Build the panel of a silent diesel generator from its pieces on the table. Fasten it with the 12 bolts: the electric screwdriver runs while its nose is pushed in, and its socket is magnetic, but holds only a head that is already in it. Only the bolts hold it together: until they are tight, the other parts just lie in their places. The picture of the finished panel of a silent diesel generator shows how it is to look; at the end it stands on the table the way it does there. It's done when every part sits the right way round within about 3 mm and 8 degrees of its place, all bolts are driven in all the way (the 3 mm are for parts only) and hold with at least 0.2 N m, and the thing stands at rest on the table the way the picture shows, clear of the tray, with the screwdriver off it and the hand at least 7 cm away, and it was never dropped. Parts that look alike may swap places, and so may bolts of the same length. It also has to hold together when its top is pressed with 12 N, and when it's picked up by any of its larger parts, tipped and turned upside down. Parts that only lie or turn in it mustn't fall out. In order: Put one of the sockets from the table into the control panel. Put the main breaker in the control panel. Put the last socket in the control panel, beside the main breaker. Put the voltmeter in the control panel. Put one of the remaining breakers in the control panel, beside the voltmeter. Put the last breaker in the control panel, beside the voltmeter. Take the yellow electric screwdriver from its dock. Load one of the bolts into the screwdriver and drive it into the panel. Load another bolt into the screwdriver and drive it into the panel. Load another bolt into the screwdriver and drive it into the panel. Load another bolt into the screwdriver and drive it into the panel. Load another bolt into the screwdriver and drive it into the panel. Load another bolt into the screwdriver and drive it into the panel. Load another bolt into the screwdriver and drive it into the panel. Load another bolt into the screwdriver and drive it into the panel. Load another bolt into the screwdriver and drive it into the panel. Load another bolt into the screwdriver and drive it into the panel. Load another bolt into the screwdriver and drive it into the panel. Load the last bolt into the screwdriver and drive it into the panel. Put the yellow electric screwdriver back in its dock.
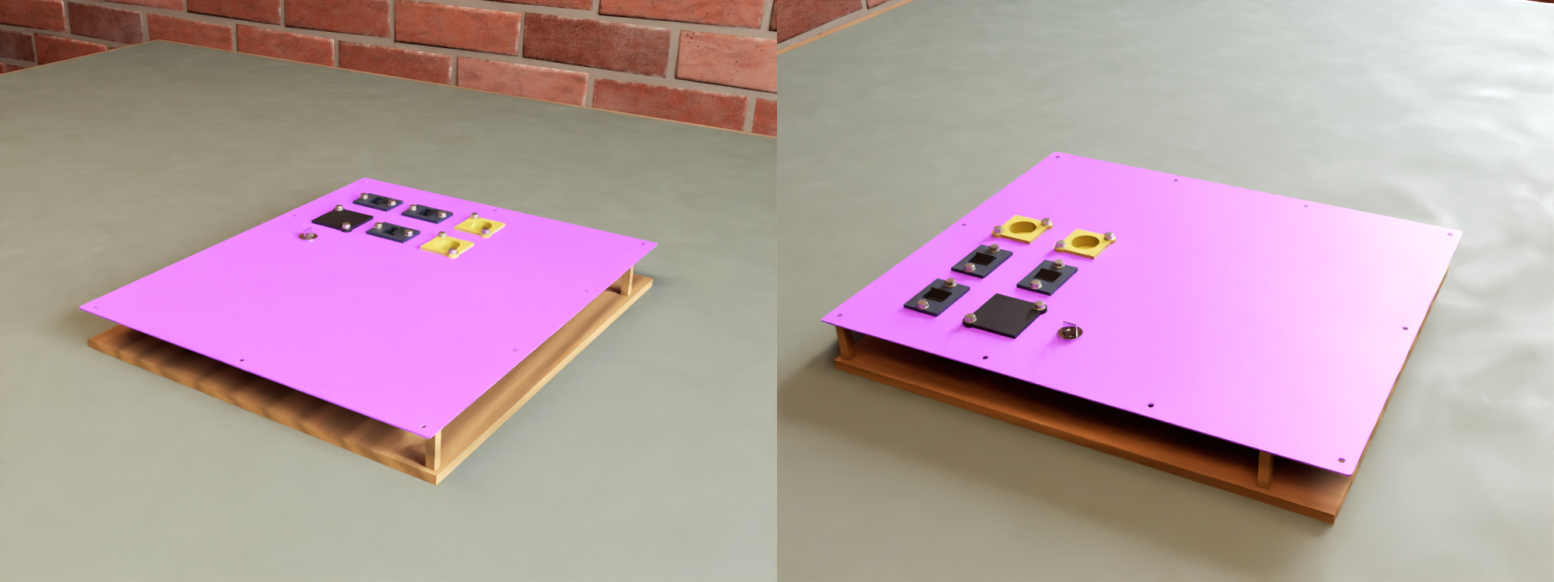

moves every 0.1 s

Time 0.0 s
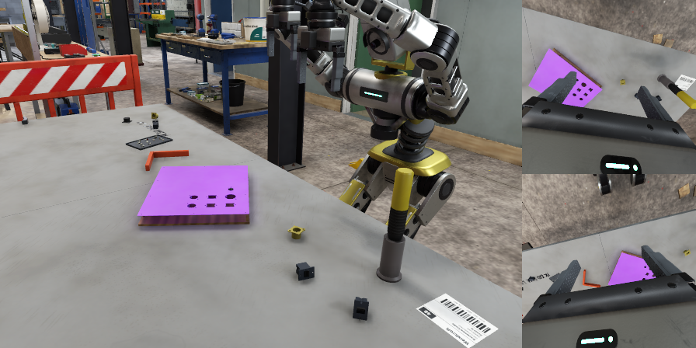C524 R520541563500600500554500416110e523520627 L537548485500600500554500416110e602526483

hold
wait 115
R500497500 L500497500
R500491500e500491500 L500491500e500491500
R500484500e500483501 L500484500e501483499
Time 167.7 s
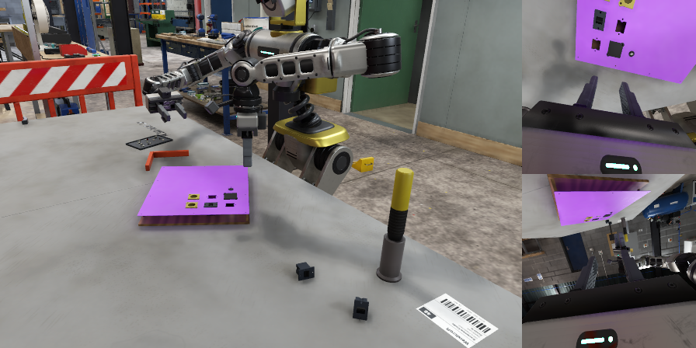C524 R439584550552525419584500554043e434569664 L496594479500600500496500600040e566528463

hold
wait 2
L500500500
hold
B497500500
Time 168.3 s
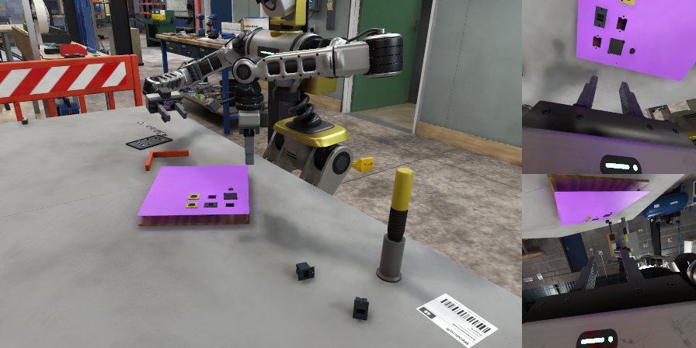C524 R439584550552525419584500554043e434569664 L497593479500600500496500600040e567528463

B488500500
B475500500
L501499501500500501500 B462500500
B451500500
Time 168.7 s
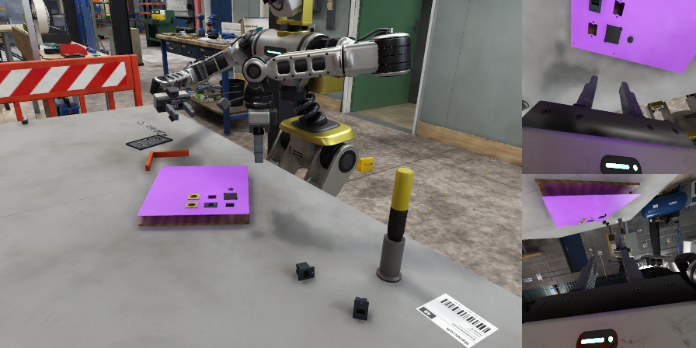C524 R447584555552525419584500554043e442569669 L505593484500600500496500600040e574528468

B443500500
B438500500
B435500500
B436500500
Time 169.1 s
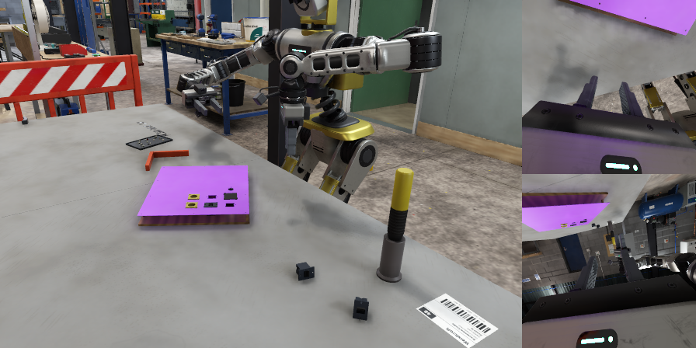C524 R469584569552525419584500554043e463569683 L526593498500600500496500600040e596528482

B439500500
B446500500
B455500500
B466500500
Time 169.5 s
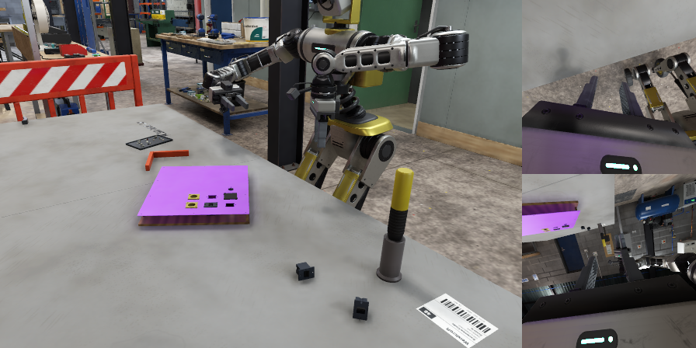C524 R489584582552525418584500554043e483569695 L547593511499600500496500600040e616528495

B478500500
B491500501
R500501498501499500500 L501501499 B499500506
R501501495501498500500 L505501498500498500500 B501500515
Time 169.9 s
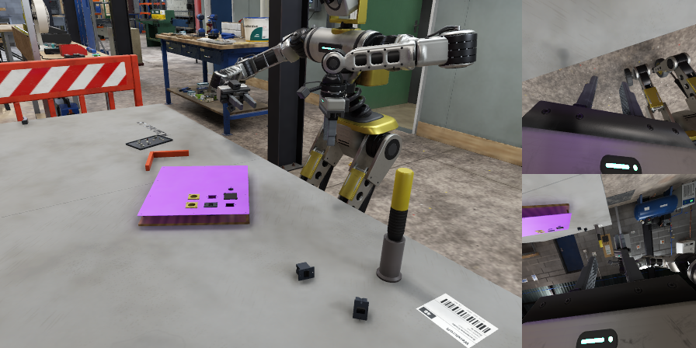C524 R494584585553526419584500555043e487569698 L552593514500600500495500600040e622528499

R504500491500497500500 L511500496500497500500 B500500526
R507500487500496500500 L516499496500496500500 B500500537
R508500485500495500500 L518500496500495500500 B500500547
R508500485500495500500 L519501496500495500500 B500500556
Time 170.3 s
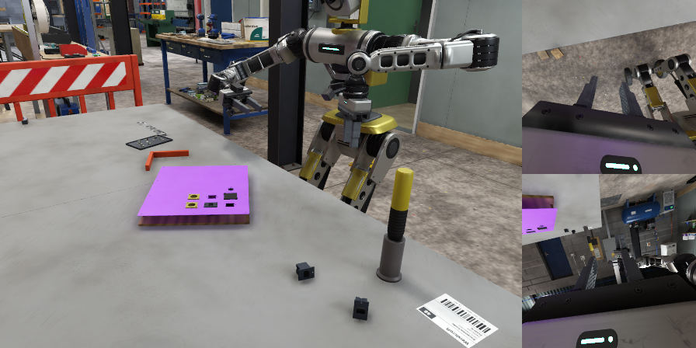C524 R501584570565526429574500567043e479571681 L569593510499600500479500598040e641531505

R509500487500496500500 L518500498500496500500 B499500563
R509500489500496500500 L516500499500496500500 B499500569
R508500491500497500500 L514500500500497499500 B500500575
R507499493500497500500 L512500501500497499500 B500500579
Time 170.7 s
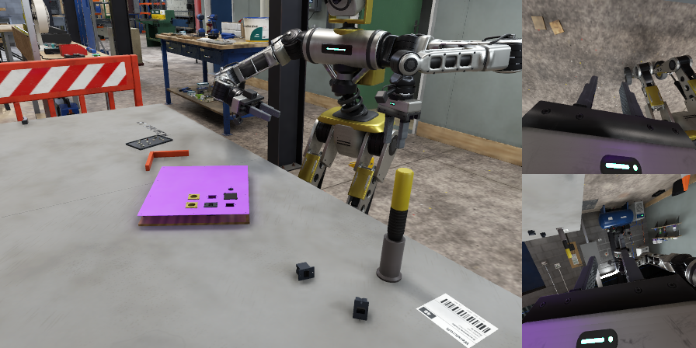C524 R518584550581526448554500584043e470573651 L600593509500600500455500589040e671534523

R506500495 L509500501 B500500581
R505500497500499500500 L506500501500499500500 B500500581
L503500501500499500500 B500500580
L500500500 B500500578
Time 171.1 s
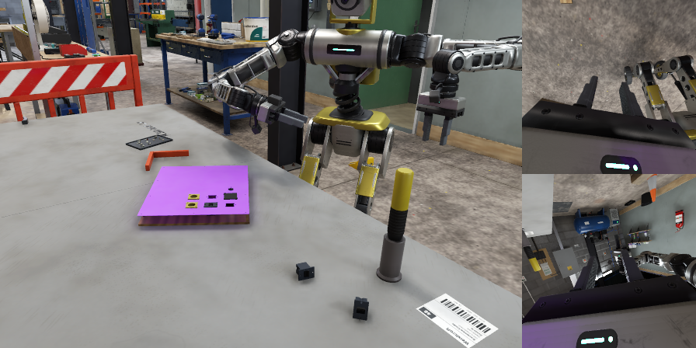C524 R540584534592526471530500595043e468573620 L629593516500600500433500574040e694536548

R498500501 L498500499500500500500 B500500574
R495500502500501500500 L495500498500502500500 B500500568
R492500503500502500500 L493500496 B500500561
R490500503500503500500 L490500495500503500500 B500500553
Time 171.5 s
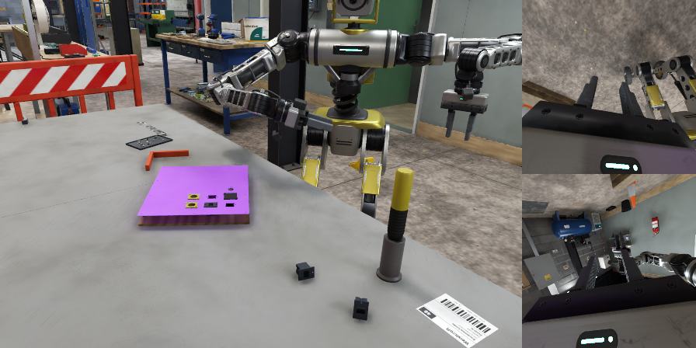C524 R557584527596526489512500599043e470573597 L649593526500600499420500561040e707535570

R489500503500504500500 L488500493500503500500 B500500544
R487500504500504500500 L487500492500504500500 B500500534
R486500504500504500500 L486500491501504500500 B500500524
R484500504500505500500 L485500489500505500500e490488480 B500500513
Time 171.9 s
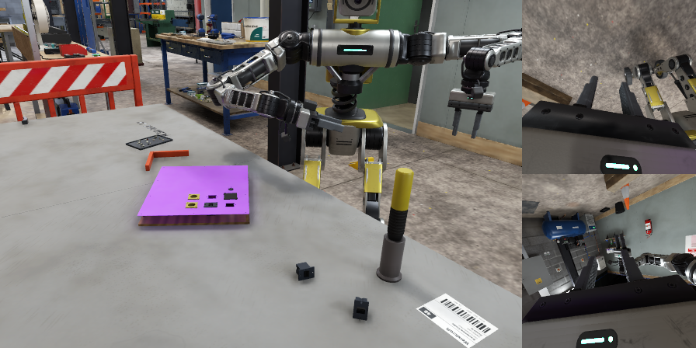C524 R563584526596526494506500600043e470571590 L654593530500600500417500556040e709532576

R483500504500505500500 L484499488500505500500 B504500504
R485500504500504500500 L485499490500504500500 B517500500
R490501502500503500500 L489501493500503500500 B533500500
R495501499 L495502494 B545500501
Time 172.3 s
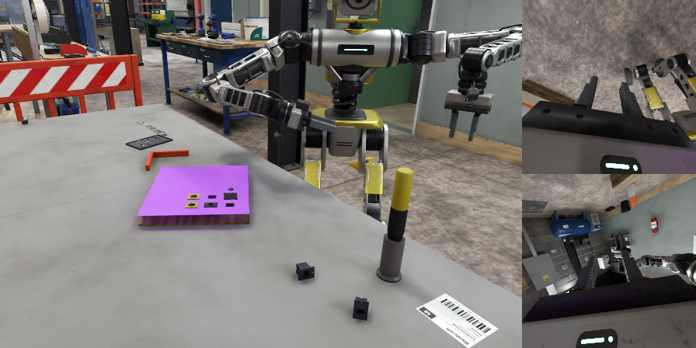C524 R556584521596526488512500599043e466569589 L648593520500600500420500561040e705528563

R498501499 L498501497 B548500501
B542500500
R499500501 B529500500
L500499501 B513500499
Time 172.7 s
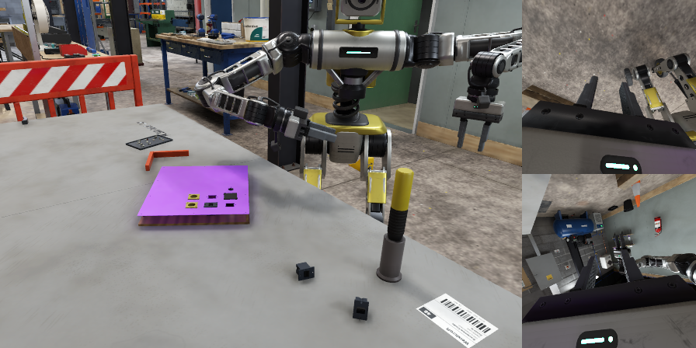C524 R554584504596526488512500599043e463569571 L645593503500600500421500561040e702528545

R499499502 L499499501500501500500 B503500494
R495499503500502500500 L495499498500502500500 B503500484
R489500503500504500500 L489500493500503500500 B509500473
R485500504500505500500 L485501490500504500500 B515500461
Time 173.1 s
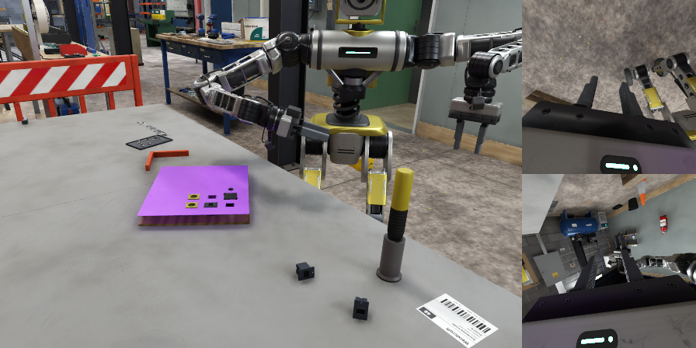C524 R547584503595526481519500598043e461567577 L638593496500600500425500566040e698527535

R485500506500504500500 L483500491500505500500 B519499451
R485500507500504500500 L483499492500505500500 B523499443
R486501507500504500500 L483500493500504500500e486492487 B526498436
R489501506500504500500 L485501495500504500500 B528498429
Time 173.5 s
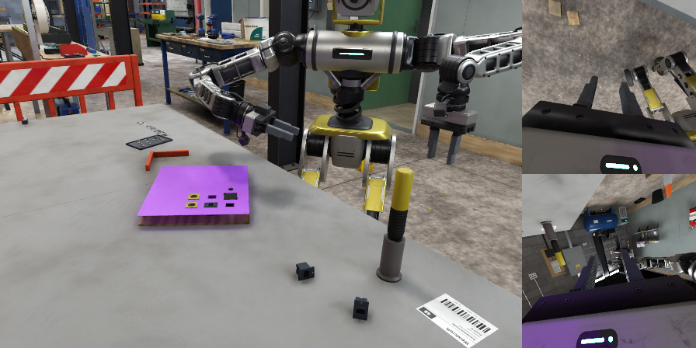C524 R524584505588526461541500591043e455564596 L611593477500600500442500581040e677525503

R491500506500504500500 L487500496499504500500 B529498424
R493499506 L489499498500503500500 B530498421
R496500505500502500500 L493500499500502500500 B531498419
R497501503 L495500500 B531498419
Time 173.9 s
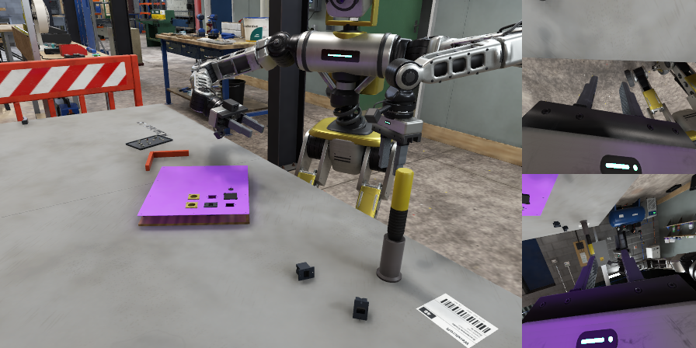C524 R499584512574526438564500577043e455561618 L574593461500600500467500594040e645523470

R498500502 L497500500 B530498421
L500500500 B529498424
R501500498499499500500 L503500500500499500500 B527498428
R503500495499498500500 L506500499 B525498434
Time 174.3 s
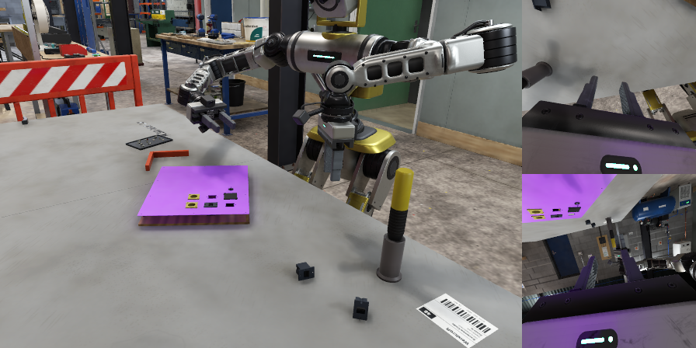C524 R478584522558526423580500560043e459561635 L540593455500600500489500599040e610523447

R504500493500498500500 L509500499500498500500 B522498442
R504500491500497500500 L512500497500497500500 B519499451
R505500489500496500500 L514500496500496500500 B515500460
R507500487500496500500 L516500495500496501500 B511500470
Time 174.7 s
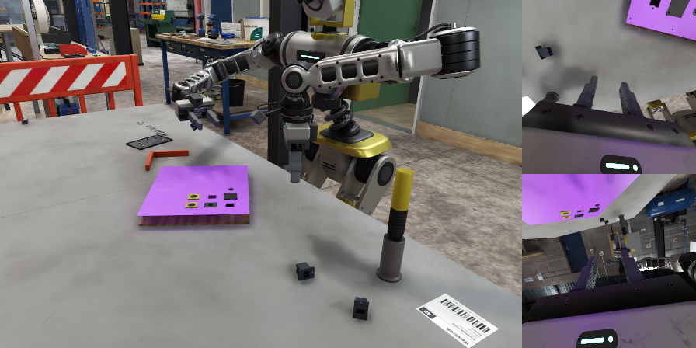C524 R467584527550526417586500552043e462564641 L523593454500600500499500600040e590525437

R507500486500496500500 L518499495500495501500 B507500481
R507499485500495500500 L519499494500495500500
R506500484500495500500 L518500494500495500500
R505500487500496500500 L515500495500496500500
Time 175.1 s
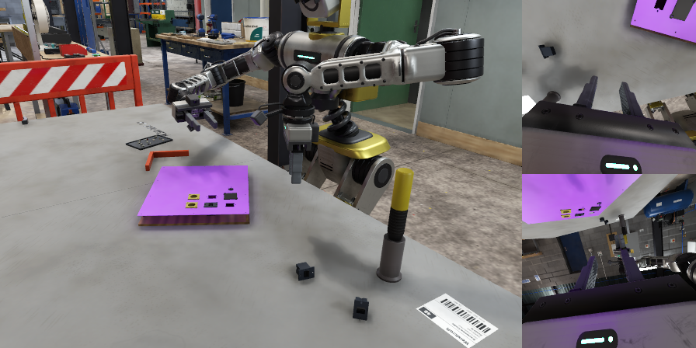C524 R467584522552526419584500554043e460568636 L524593451499600500496500600040e594527435

R503500493 L509500498
L503500499
hold
hold
R500500499 L501500500
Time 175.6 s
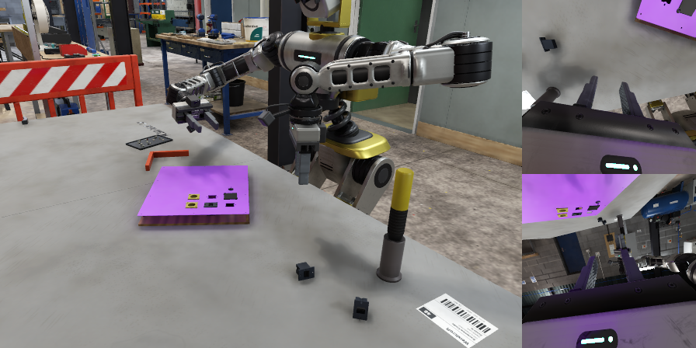C524 R467584521554526420583500556043e460569634 L526593451500600500494500600040e597528436

hold
hold
hold
hold
R500500501 L499500500 B507500497
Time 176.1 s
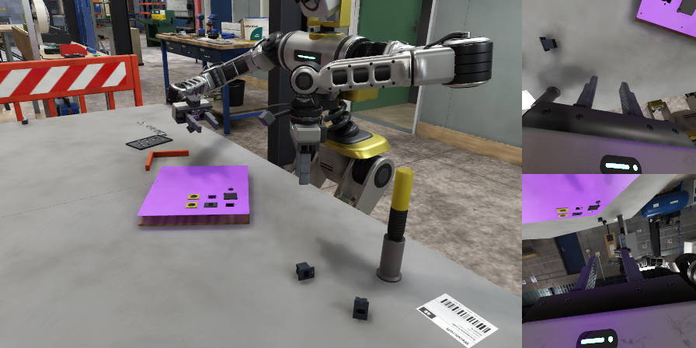C524 R467584520554526420583500555043e460569634 L527593451500600500494500600040e597528436

R499500502500501500500 L497500501500501500500 B518500493
R497501503 L494501501 B524500490
R497501503 L495501500 B519500493
R501500501 L501500500
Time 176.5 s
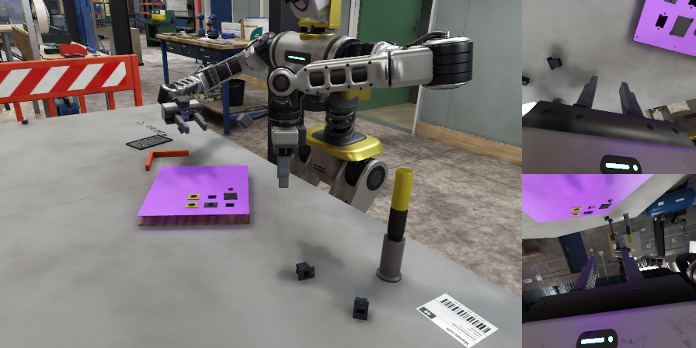C524 R459584519551526418585500553043e455568633 L516593447500600500498500600040e586528431

R503499498 L505499500
R502499497500499500500 L505499499500499500500
R500500497 L503500499
hold
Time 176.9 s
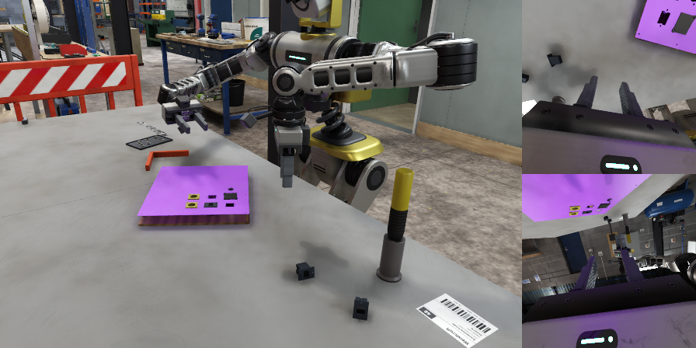C524 R460584518552526418584500554043e455569631 L518593447500600500496500600040e588528431

hold
hold
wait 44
L501501497500498500497
L504502493500495500500
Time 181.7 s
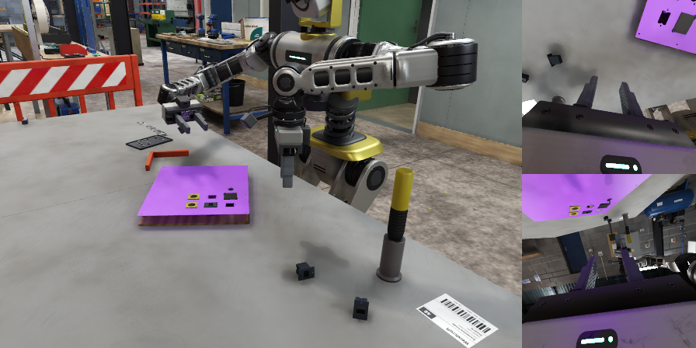C524 R460584518552526418584500554043e455569631 L518593447500600500496500600038e588528431

L508506484500490500500
L514510473500484500500
L518513463500478500500
L521515455499474500500
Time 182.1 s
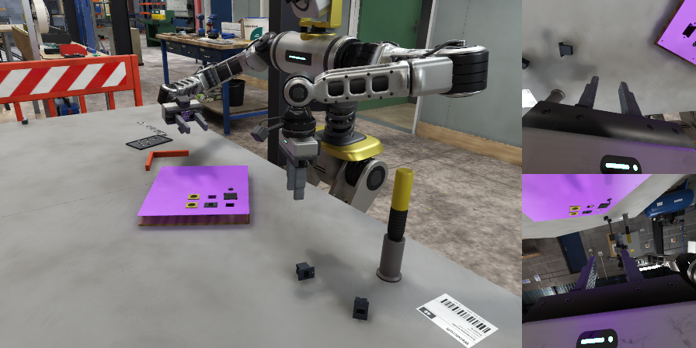C524 R460584518552526418584500554043e455569631 L523597436500600500474500596037e595532432

L521515452499472500500
L522515452499471500500
L523514453499471500500
L524513453499472500500
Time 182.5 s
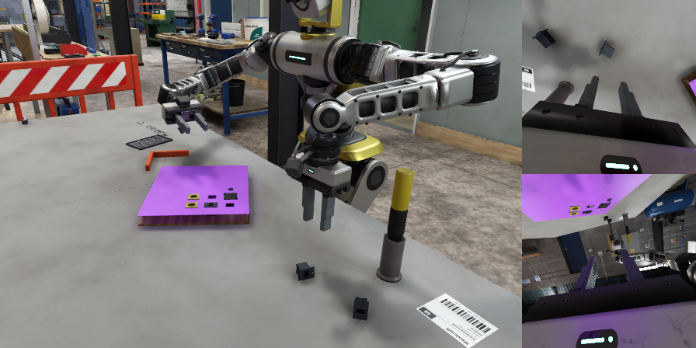C524 R460584518552526418584500554043e455569631 L531602418500600500440500580037e601536434

L523513453499472500500
L523514452499471500500
L521513454499473500500e494498497
L519512459499476500500
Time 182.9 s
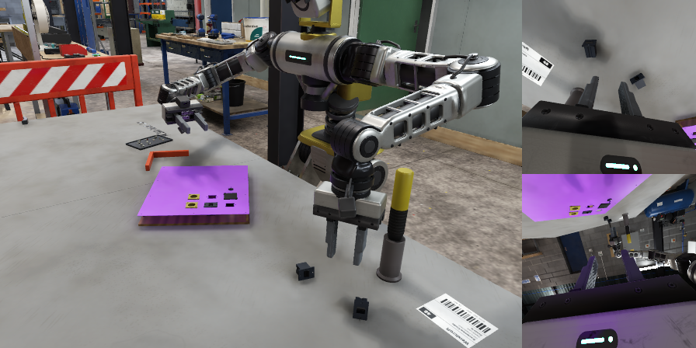C524 R460584518552526418584500554043e455568631 L541608398500600499413500549037e601537434

L514510468499481500500
L509508479499487500500
L505504489499493500500
L502501496
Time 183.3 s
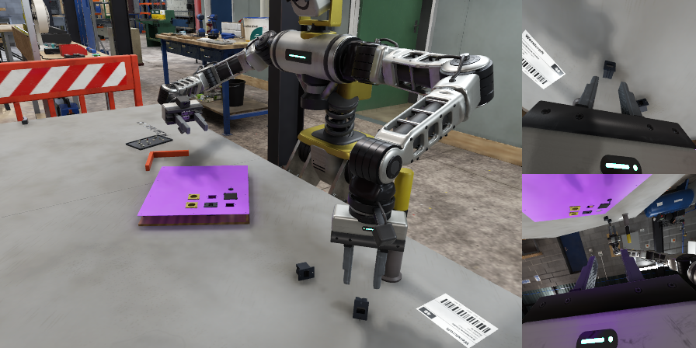C524 R460584518552526418584500554043e455568631 L546612386500600499403501526037e598537433

hold
hold
hold
hold
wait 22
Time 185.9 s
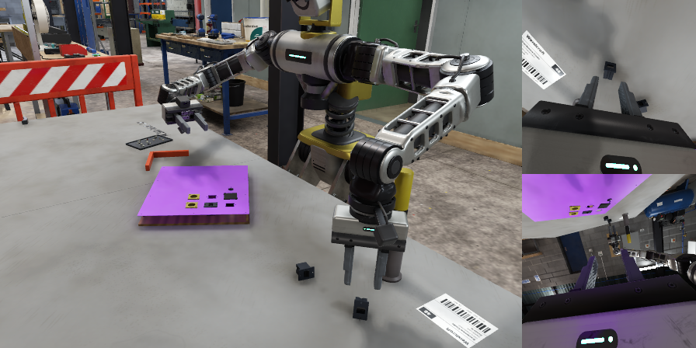C524 R460584518552526418584500554043e455568631 L547612385500600498403501525037e598537433

L500501499500500501494
L500503499
L501507500
L501512500
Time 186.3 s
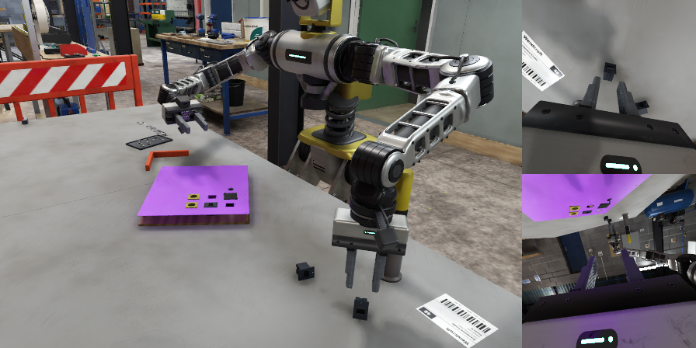C524 R460584518552526418584500554043e455568631 L547614385499600498403500525031e598537433

L501516500
L501517500
L501517500
L500515500
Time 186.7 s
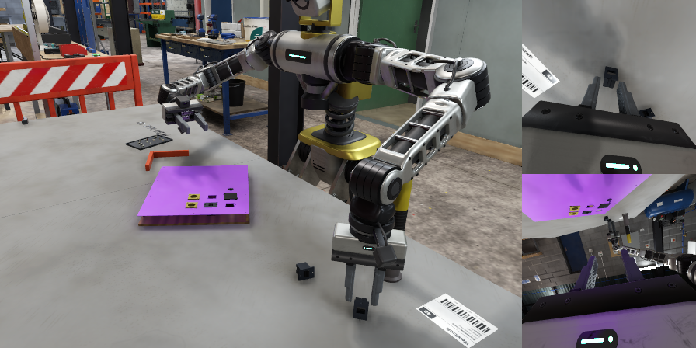C524 R460584518552526418584500554043e455568631 L547621385500600498403500525031e596538432

L500511500
L500507500
L500504500
hold
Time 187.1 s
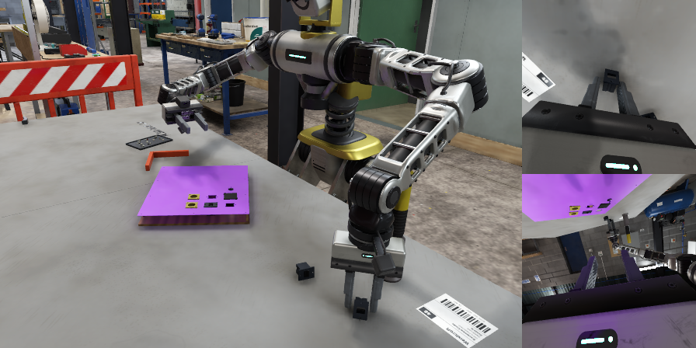C524 R460584518552526418584500554043e455568631 L547624385500600498403500525031e594539432

hold
L500500500500500500486
hold
hold
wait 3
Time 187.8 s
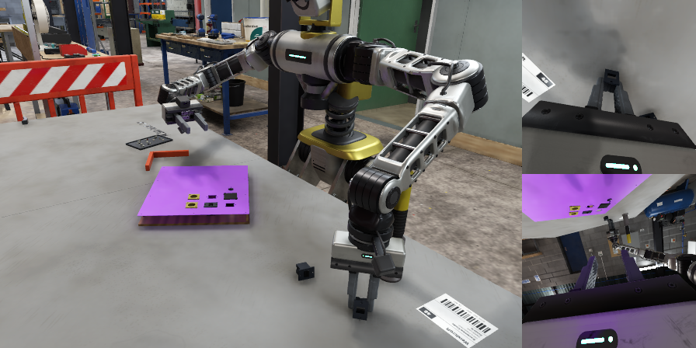C524 R460584518552526418584500554043e455568631 L547624385500600498403500525019e594539432

L500500500500500500491
L500500500500500500491
L500500500500500500491
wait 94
R500500499 L500499500
R499499495503499503500 L501496499
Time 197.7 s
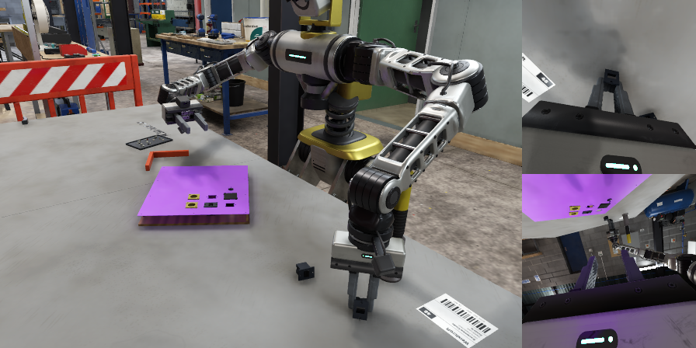C524 R460584518552526418584500554043e455568631 L547624385500600498403500525018e594539432

R499499488506496507500 L501491500
R499498478511492512500 L498483502501502501500
R499496469516489517500 L494477505501503501500
R497493461520486521500 L488476512502507502500
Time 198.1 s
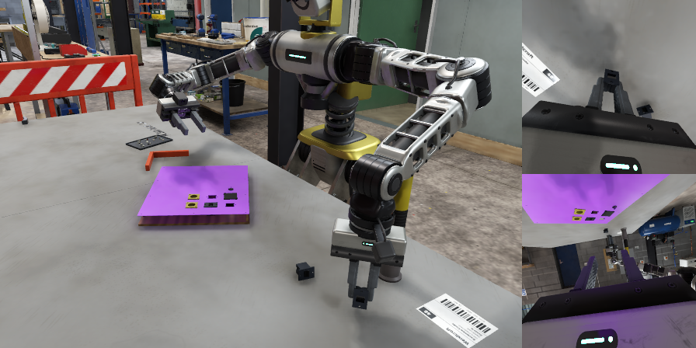C524 R460583511554541427579504561043e447564618 L546619386499600499404499527018e597538432

R496491457523483523500 L482479521502511504500
R495491459522483522500 L475484529503516506500
R495492465519485519500 L470489535504519507500
R495494476514489513500 L466491538503521508500
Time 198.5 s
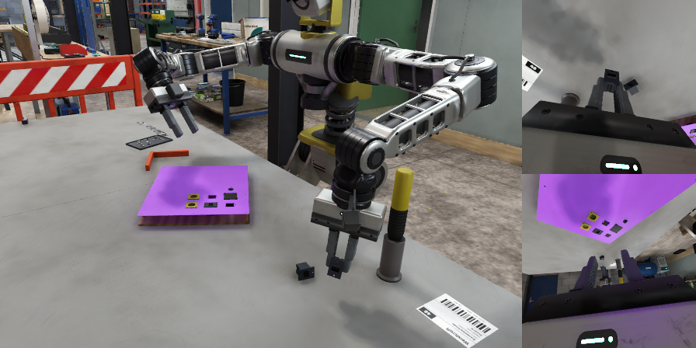C524 R458580494550576458561504579043e441549584 L538611395492600503410492544018e600537433

R497495485509493508500 L465492540502522509500
R498498494 L465492541502522510500
R500500498501499501500 L465492542502521510500
L464491541501521510500
